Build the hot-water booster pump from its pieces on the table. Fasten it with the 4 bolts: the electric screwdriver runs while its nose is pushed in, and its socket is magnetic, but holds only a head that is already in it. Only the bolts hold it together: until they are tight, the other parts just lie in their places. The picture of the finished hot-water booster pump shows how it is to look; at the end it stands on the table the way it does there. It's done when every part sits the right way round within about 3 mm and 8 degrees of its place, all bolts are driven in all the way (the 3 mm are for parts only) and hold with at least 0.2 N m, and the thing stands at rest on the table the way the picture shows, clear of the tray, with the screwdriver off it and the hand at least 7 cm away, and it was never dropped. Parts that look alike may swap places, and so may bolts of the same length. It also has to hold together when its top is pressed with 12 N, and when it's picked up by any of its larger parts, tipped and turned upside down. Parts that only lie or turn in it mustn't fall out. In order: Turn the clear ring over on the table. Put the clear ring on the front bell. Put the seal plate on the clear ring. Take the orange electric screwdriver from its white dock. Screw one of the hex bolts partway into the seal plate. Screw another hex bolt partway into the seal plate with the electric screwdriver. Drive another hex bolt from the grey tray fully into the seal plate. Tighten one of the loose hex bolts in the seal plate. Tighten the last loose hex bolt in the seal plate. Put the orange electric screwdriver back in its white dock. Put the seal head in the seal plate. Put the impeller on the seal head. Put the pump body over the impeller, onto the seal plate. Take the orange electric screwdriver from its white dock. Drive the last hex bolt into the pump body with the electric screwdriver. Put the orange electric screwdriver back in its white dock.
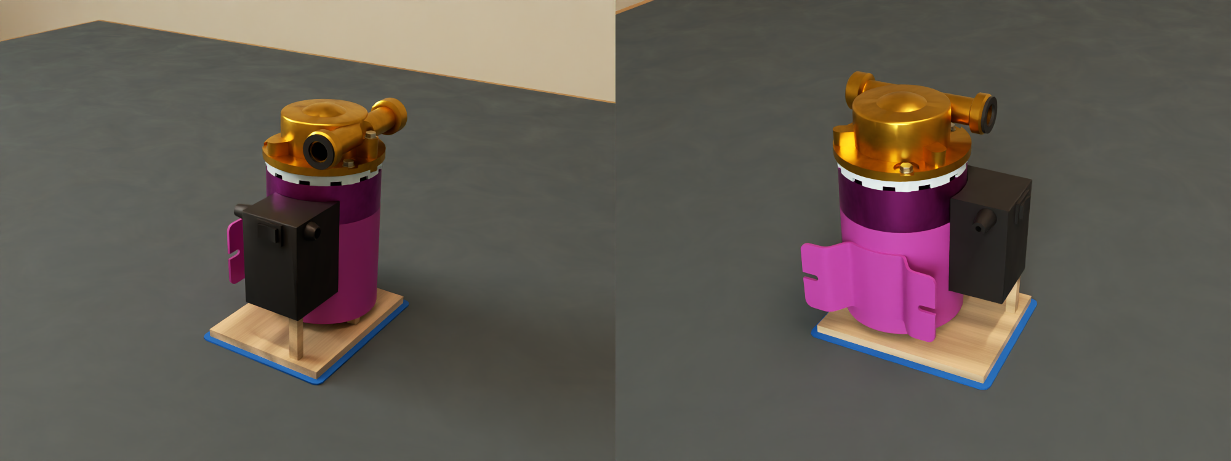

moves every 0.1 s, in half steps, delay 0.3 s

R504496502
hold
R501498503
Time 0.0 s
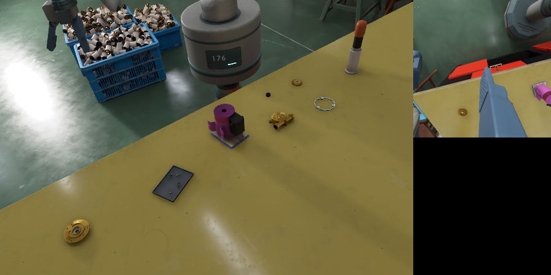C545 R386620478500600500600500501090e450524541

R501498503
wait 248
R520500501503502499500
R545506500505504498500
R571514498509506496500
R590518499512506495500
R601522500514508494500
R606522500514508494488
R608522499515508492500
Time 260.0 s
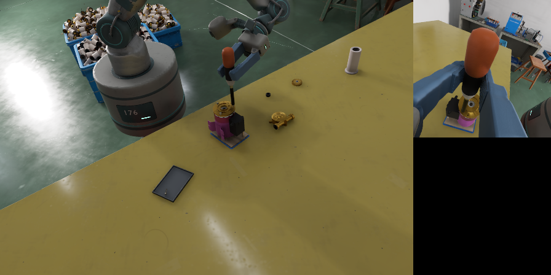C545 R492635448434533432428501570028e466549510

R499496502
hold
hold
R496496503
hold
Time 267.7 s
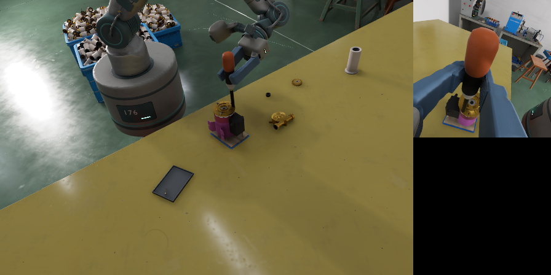C545 R492638448434533432428501570028e468551509

R499498502
R497496501
R497496501
hold
hold
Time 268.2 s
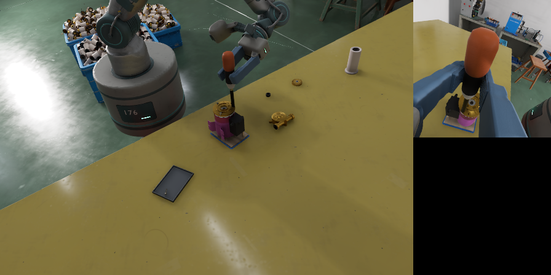C545 R492637448434533432428501570028e468551510

hold
hold
hold
hold
hold
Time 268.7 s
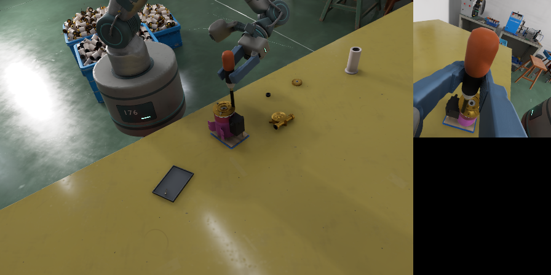C545 R492637448434533432428501570028e468550510

R496504503
hold
hold
R499502502
R497504501
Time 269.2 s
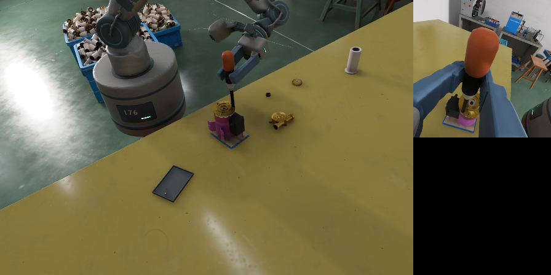C545 R492637448435533432428501570028e468550510

R497506501
hold
hold
hold
R499504502
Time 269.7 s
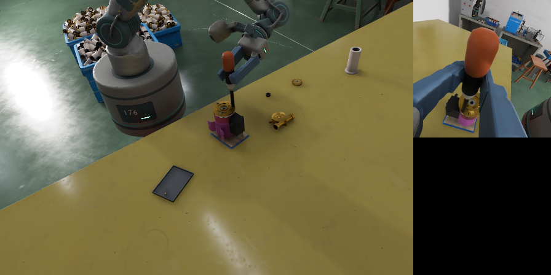C545 R492638448434533432428501570028e468551509

hold
hold
R497504501
hold
hold
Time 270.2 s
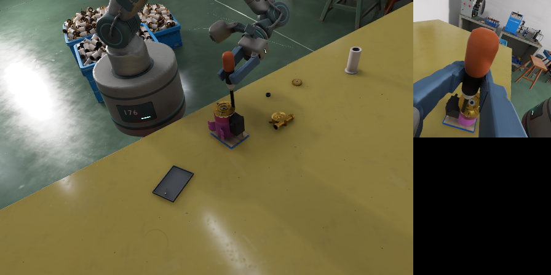C545 R492638448434533432428501570028e468551510

hold
hold
hold
hold
hold
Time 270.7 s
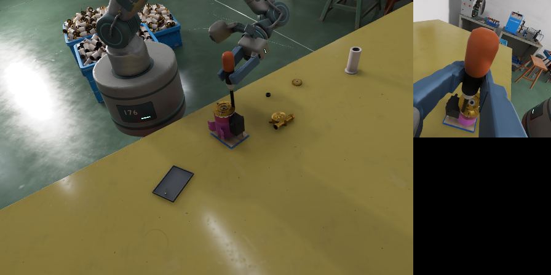C545 R492638448434533432428501570028e468551509

hold
hold
hold
hold
hold
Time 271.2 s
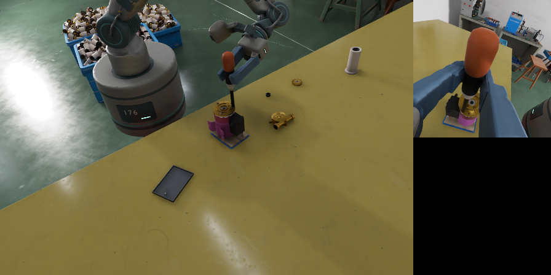C545 R492638448434533432428501570028e468551509

hold
hold
hold
hold
hold
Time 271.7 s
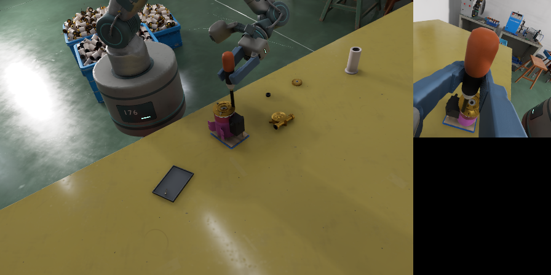C545 R492638448434533432428501570028e468551509

hold
hold
hold
hold
hold
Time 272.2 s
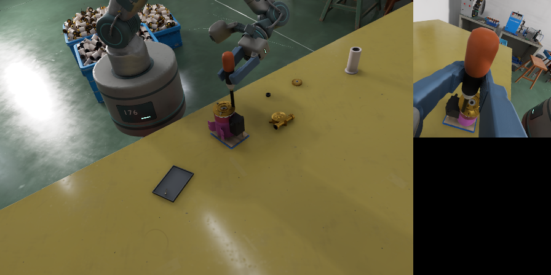C545 R492638448434533432428501570028e468551509

hold
hold
hold
hold
hold
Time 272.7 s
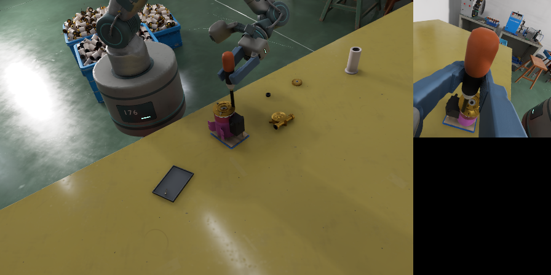C545 R492638448434533432428501570028e468551509

hold
hold
hold
hold
R497498501
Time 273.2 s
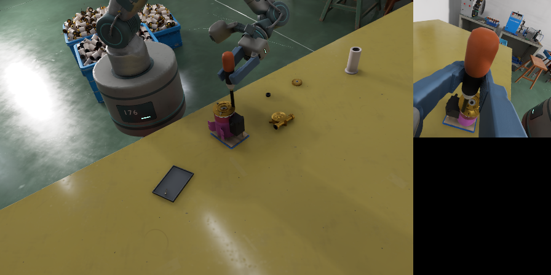C545 R492638448434533432428501570028e468551509

R496488503
R496476503
R496466503
R486456493
R469454477
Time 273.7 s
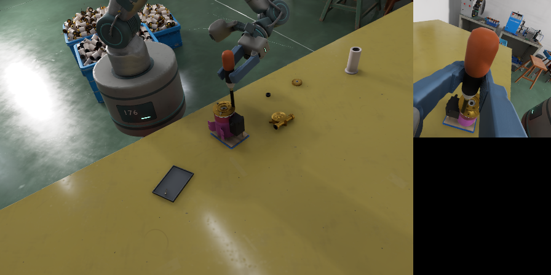C545 R492637448434533432428501570028e468550510

R457464466
R453480465499502502500
R465500473
R484518487
R497518501
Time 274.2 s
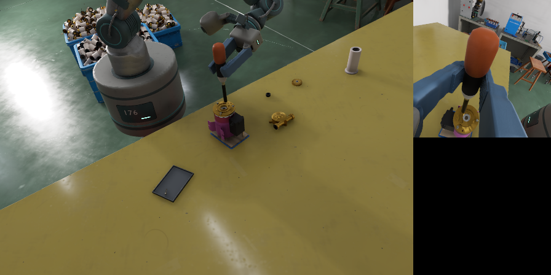C545 R485627443434534432428501570028e460544509

hold
hold
hold
hold
hold
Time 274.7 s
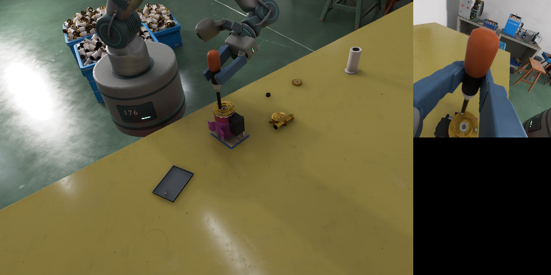C545 R482631440434533433429500570028e460545506

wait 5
R497500501
R497504501
R497506501
R499506502
R499506502
R499506502
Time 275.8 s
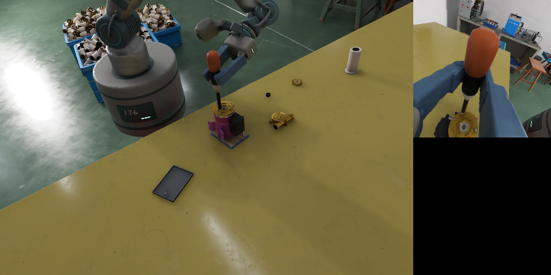C545 R482631440434533433429500570028e460545506

R496506503
R496506503
R499504502
R499502502
hold
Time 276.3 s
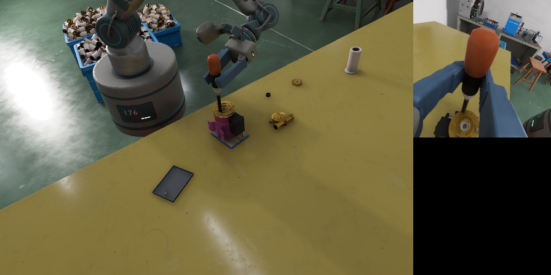C545 R482634440434533433429500570028e461546506

R496498503
R499500502
R499500502
R499496502
hold
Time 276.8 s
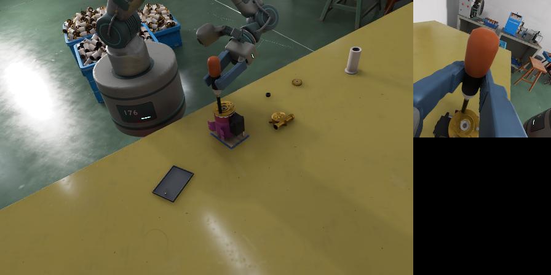C545 R482635440434533433429500570028e462547506

hold
R496496503
hold
hold
hold
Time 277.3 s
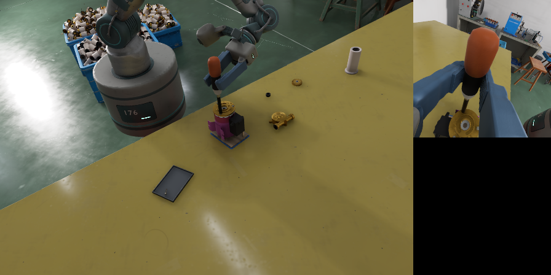C545 R482635440434533433429500570028e462547506

R499498502
R499502502
R498504504
R498504504
R499506502
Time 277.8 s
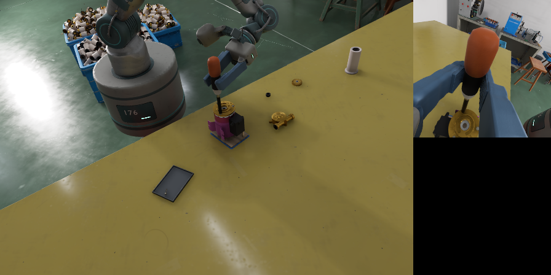C545 R482635440434533433429500570028e462547505

hold
R497504501
hold
hold
R498504504
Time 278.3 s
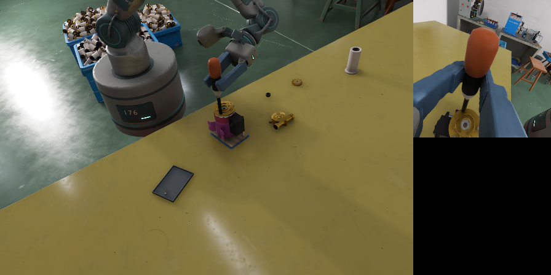C545 R482636440433532433429500570028e463547505

hold
hold
R497504501
hold
hold
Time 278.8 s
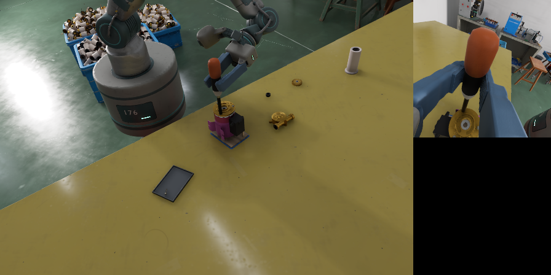C545 R482637440434532433429501570028e463548505

R498504504
hold
R497504501
R497504501
hold
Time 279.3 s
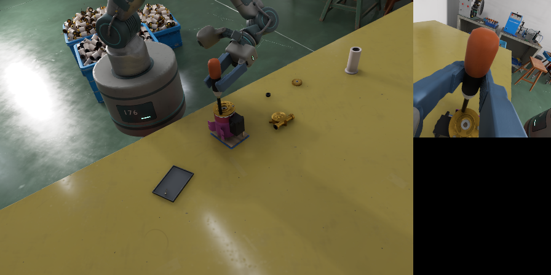C545 R482637440434533433429500570028e463548505

R498506504
hold
R497504501
hold
R497504501
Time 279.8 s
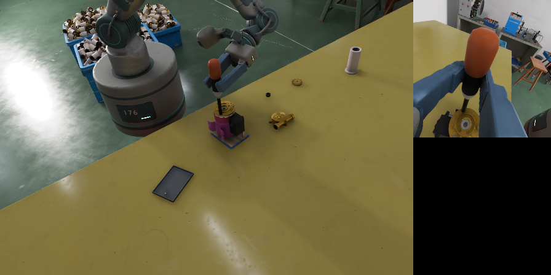C545 R482637440434532433429501570028e463548505

hold
hold
hold
R496506503
hold
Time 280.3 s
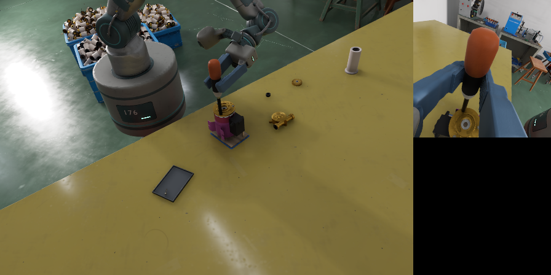C545 R482637440434533433429500570028e463548505

hold
R499504502
hold
hold
hold
